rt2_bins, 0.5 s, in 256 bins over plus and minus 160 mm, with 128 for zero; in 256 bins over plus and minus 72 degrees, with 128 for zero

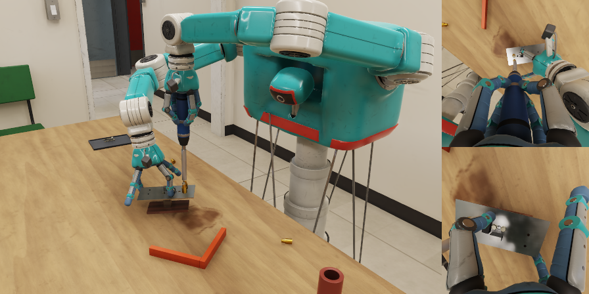R 490 -100 811, -8 21 -97, 32 -92 -23, 86, tips 0 -50 123, 96 0 109, 0 50 124, -96 0 109. L 426 -61 1005, 0 -1 -100, 100 0 0, 19, tips 0 15 121, 18 0 122, 0 -18 122, -16 0 122. Base. Camera 912 726 1315, -56 -73 -38, -79 61 1

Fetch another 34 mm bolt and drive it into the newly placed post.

0 128 128 128 128 128 128 88 128 129 128 128 128 128 128 126 128 129 128 129 128 128 128 128 128 128 246 128 128 128 128 128 128 128 128 128 128 128 128 128 128 128
